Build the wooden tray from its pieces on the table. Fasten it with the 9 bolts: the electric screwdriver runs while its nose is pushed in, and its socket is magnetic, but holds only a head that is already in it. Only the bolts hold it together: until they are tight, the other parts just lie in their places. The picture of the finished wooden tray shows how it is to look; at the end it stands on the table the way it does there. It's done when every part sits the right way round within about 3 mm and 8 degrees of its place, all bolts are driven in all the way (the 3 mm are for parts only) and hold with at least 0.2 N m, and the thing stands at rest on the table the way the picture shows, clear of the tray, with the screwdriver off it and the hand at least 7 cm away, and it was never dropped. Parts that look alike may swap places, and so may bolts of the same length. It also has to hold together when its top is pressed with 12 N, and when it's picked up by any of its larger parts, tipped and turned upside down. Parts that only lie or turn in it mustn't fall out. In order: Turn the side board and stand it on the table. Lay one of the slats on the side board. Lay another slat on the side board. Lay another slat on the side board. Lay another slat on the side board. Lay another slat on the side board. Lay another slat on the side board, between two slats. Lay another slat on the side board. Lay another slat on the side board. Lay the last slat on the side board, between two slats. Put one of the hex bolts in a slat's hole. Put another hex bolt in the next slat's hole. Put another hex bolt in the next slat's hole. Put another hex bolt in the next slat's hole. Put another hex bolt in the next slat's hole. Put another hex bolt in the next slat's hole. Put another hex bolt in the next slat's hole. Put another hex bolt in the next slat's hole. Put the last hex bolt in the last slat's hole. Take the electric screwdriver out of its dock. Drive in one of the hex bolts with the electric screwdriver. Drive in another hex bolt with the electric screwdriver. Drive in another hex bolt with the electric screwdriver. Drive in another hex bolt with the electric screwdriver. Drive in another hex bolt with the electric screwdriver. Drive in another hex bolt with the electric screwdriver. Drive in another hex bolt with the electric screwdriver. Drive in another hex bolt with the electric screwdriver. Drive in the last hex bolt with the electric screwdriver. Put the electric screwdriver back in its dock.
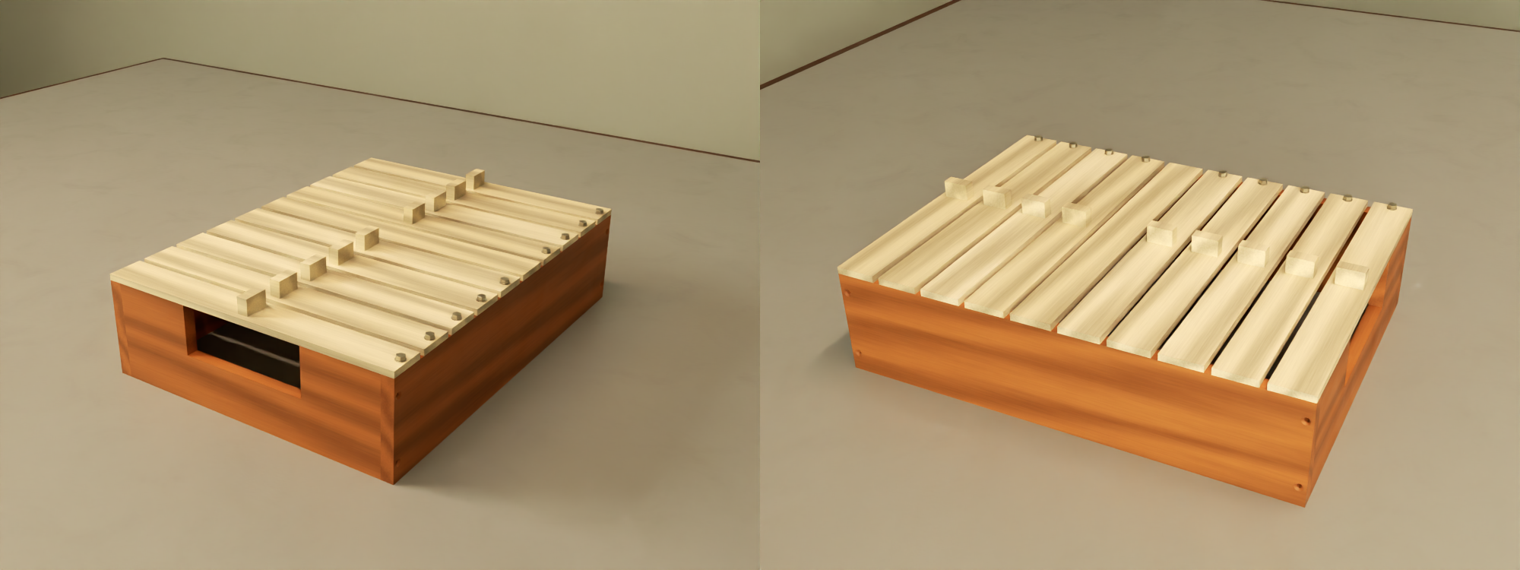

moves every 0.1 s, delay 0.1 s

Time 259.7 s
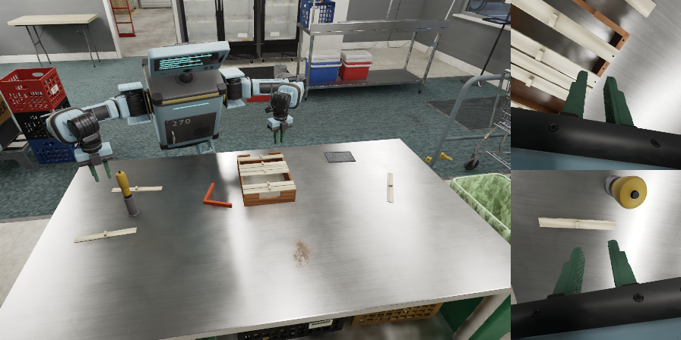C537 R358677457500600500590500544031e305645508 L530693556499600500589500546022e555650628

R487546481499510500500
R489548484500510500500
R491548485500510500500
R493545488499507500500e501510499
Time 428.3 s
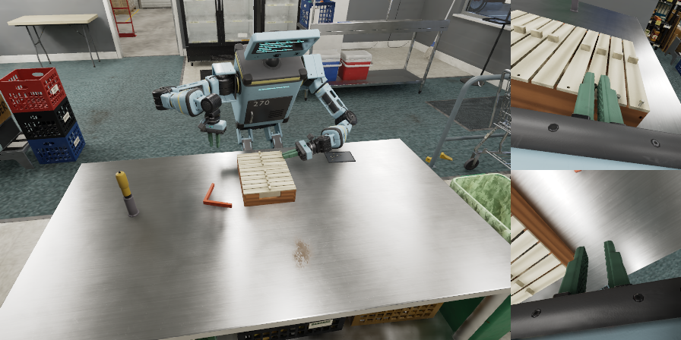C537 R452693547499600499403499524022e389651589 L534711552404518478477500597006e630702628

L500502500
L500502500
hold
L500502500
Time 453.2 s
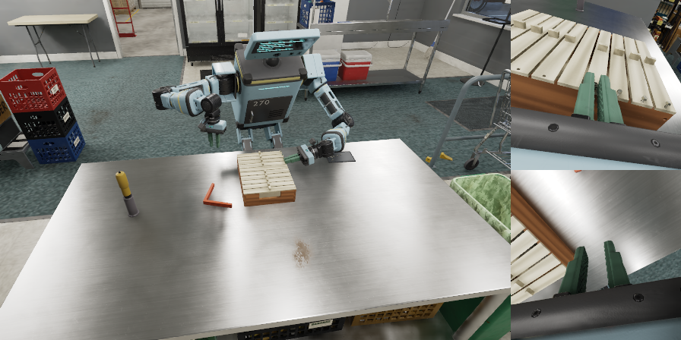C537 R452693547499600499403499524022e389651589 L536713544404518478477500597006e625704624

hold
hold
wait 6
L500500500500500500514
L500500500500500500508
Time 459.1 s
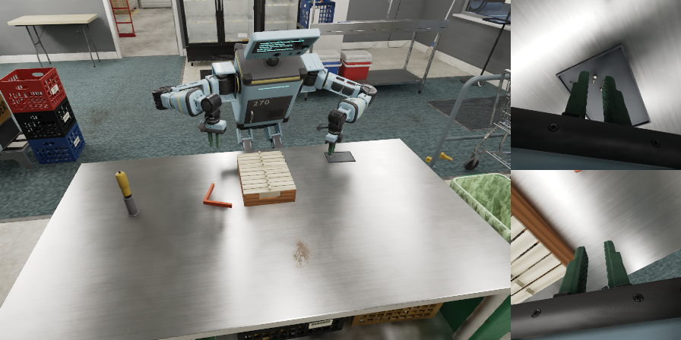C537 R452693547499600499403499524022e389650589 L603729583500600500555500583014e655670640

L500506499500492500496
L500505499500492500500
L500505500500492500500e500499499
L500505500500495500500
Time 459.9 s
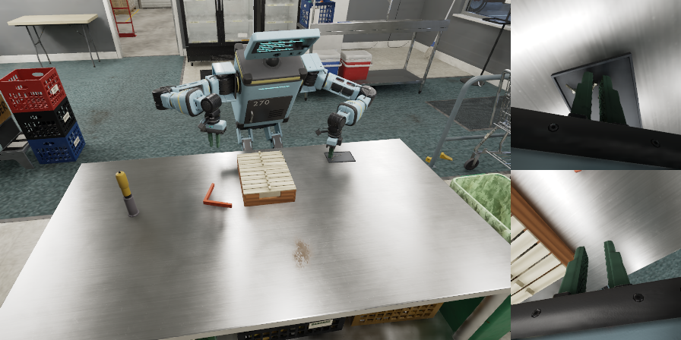C537 R452693547499600499403499524022e389651589 L603734583500600500543500590010e655671640

L499504500
L500500500
hold
hold
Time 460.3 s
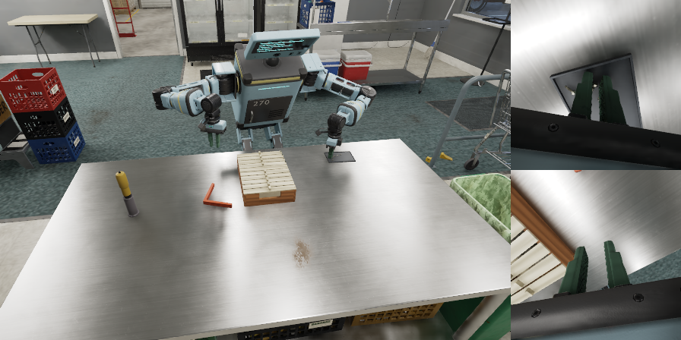C537 R452693547499600499403499524022e389651589 L603734583500600500543500590010e655671640

hold
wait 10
L499500500500503500500
L499500500500508500500
L499500500500511500500
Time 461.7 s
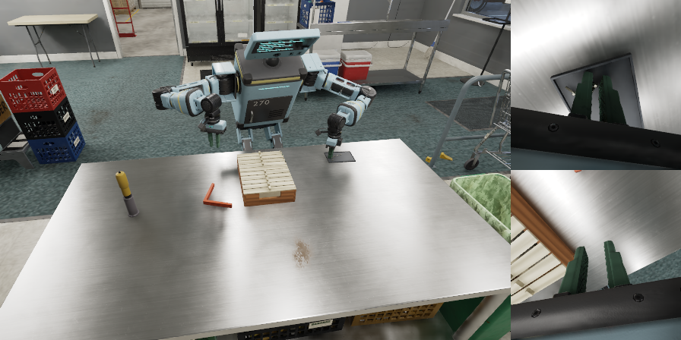C537 R452693547499600499403499524022e389651589 L603734583500600500548500588010e655671640

L500500501500512500500
L500500501500509500500
L500500500500504500500
hold
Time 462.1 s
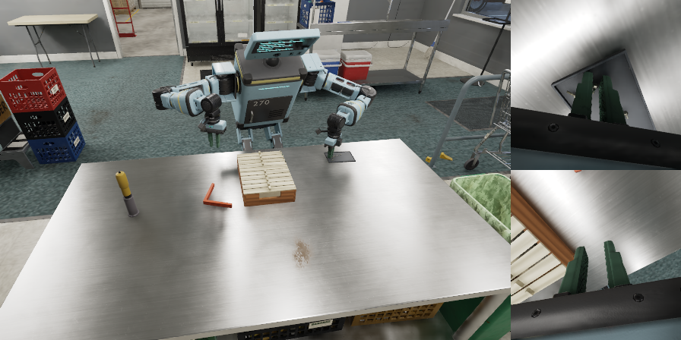C537 R452693547499600499403499524022e389651589 L603734583500600500559500581010e655671640

L500500500500500500490
hold
hold
hold
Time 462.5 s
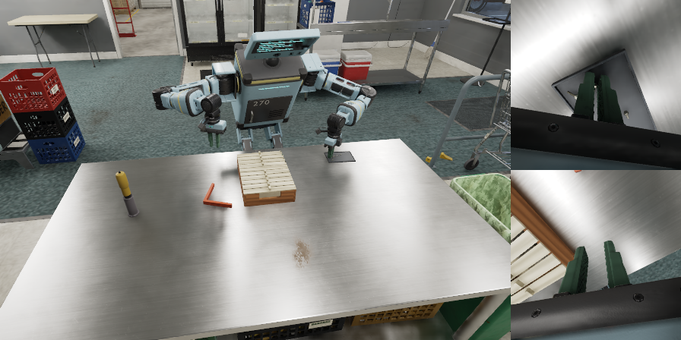C537 R452693547499600499403499524022e389651589 L603734583500600500559500581006e655671640

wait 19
L500495500
L499489500
L499479500
L499469500
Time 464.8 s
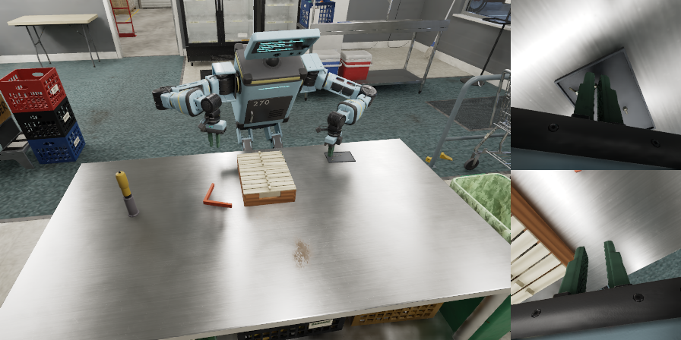C537 R452693547499600499403499524022e389651589 L603729583500600500559500581006e655669640

L495461495500498503500
L490457490499495507500
L480463481498492514500
L469473472497488521500e496497488
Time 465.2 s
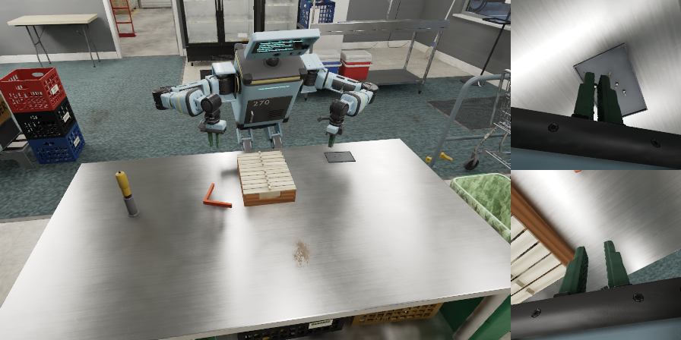C537 R452693547499600499403499524022e389651589 L598712579489599498553508585006e655664637

L462483466498485525500
L460489465499485527500
L458493464500485528500
L458495464501485528500
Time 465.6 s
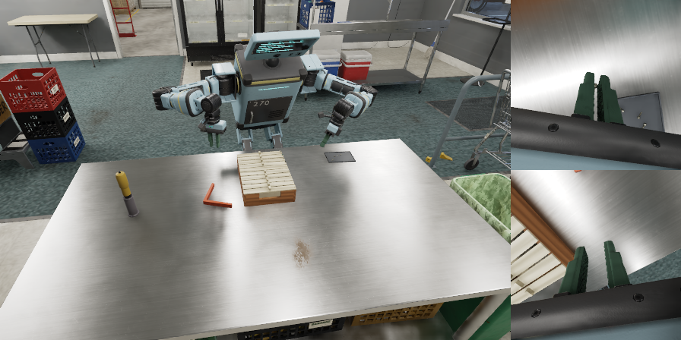C537 R452693547499600499403499524022e389651589 L580706564453588490526524594006e652669631

L459495464503486529500
L460494463504487529500
L459492462505488530500
L458492463506489530500
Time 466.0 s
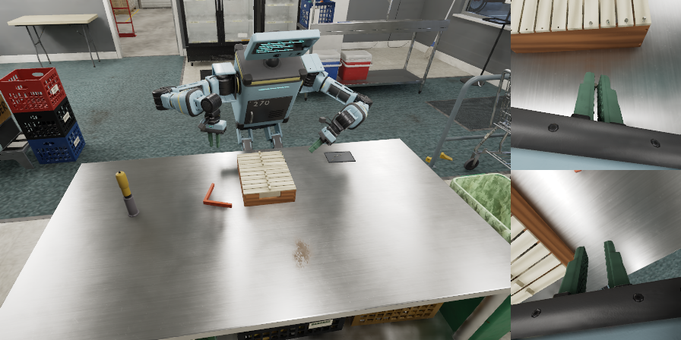C537 R452693547499600499403499524022e389651589 L562702547422560483496522597006e643680623

L459492464508491529500
L460493465508493529500
L463506471507494525500
L467521478506496519500
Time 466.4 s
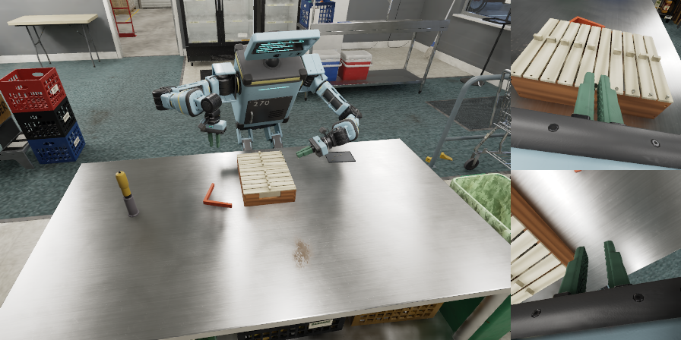C537 R452693546499600499403499524022e389651589 L545700533406526479480505598006e627694615

L477525486503498511500
L487521494
L494514498
L496508499
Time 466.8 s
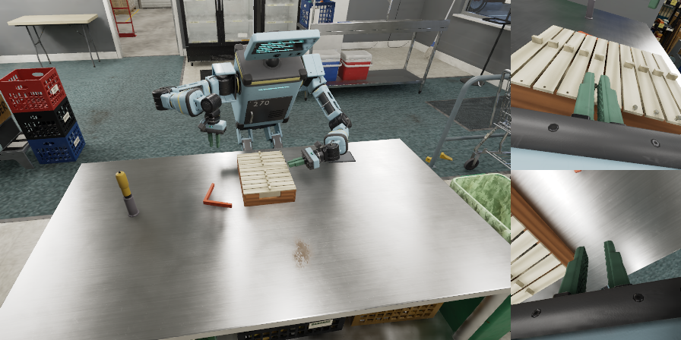C537 R452693547499600499403499524022e389651589 L538709529404517478478500597006e618700614

hold
hold
hold
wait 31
L500502500
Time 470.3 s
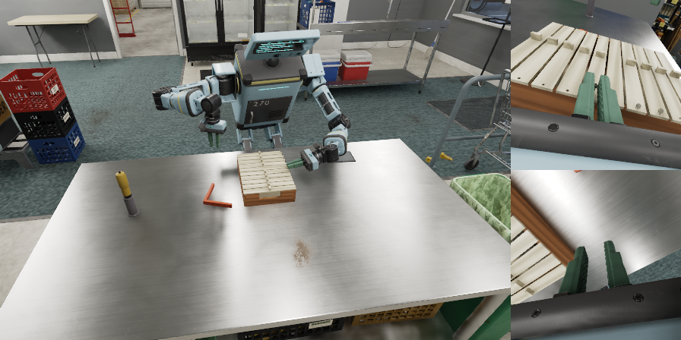C537 R452693547499600499403499524022e389651589 L538710529404518478478500597006e617700613

L500503500
L500502500
L500502500
L500502500
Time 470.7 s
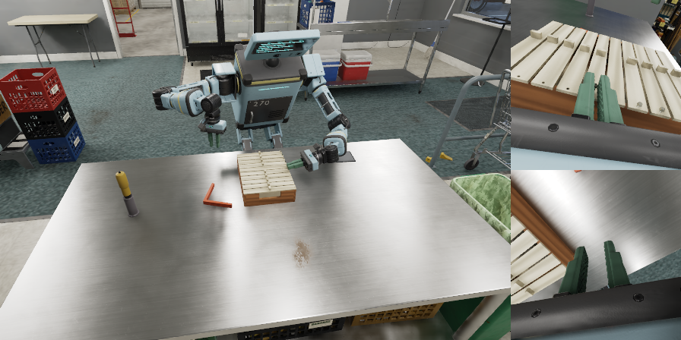C537 R452693547499600499403499524022e389651589 L538711529404518478478500597006e617701613

L500502500
L500502500
L500502500
L500502500
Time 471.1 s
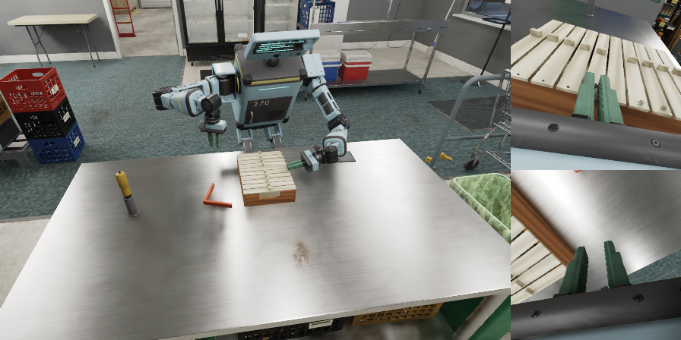C537 R452693547499600499403499524022e389651589 L538711529404517478478500597006e617701614

hold
L500503500
L500504500e500497500
L500500500
hold
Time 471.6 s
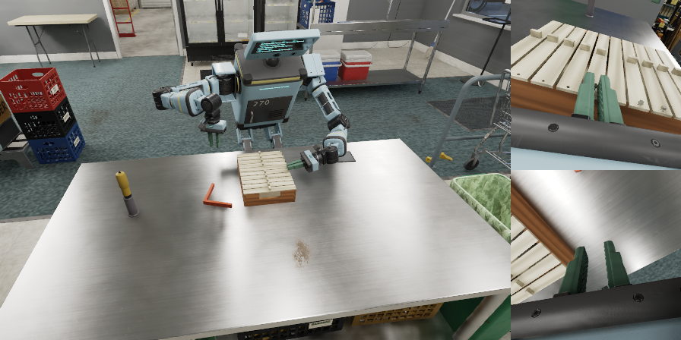C537 R452693547499600499403499524022e389651589 L538711529404517478478500597006e617700613

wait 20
L500501500
hold
L501501500
L501501499
hold
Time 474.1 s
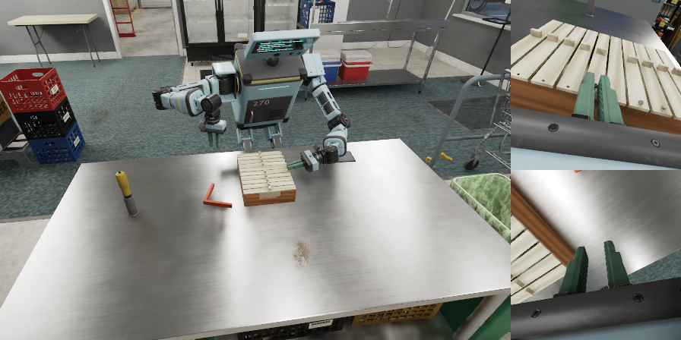C537 R452693547499600499403499524022e389651589 L538712529404518478478500597006e617700613

hold
L500501500
hold
L500501500
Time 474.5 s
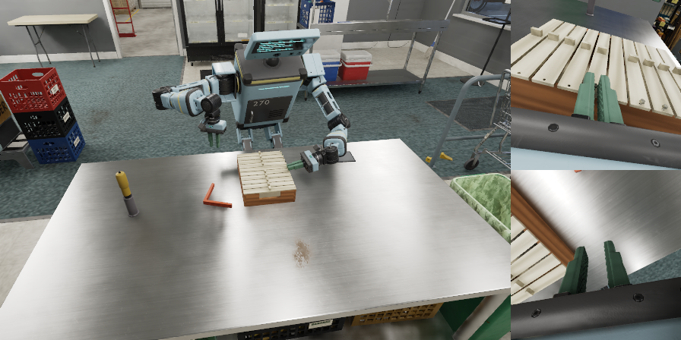C537 R452693547499600499403499524022e389651589 L538712529404518478478500597006e617700613

L500501500
L500502500
hold
L500501500
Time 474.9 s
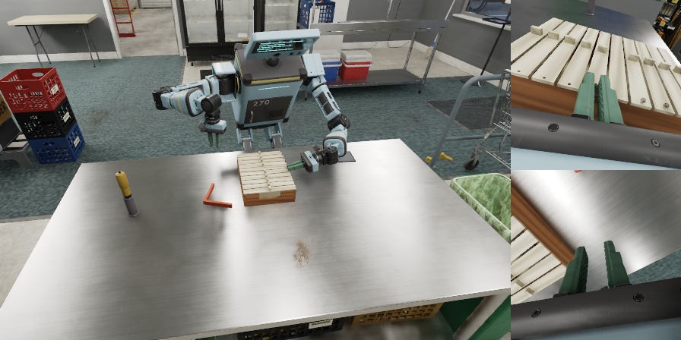C537 R452693547499600499403499524022e389651589 L538713529404518478478500597006e616700613

L500501500
hold
hold
hold
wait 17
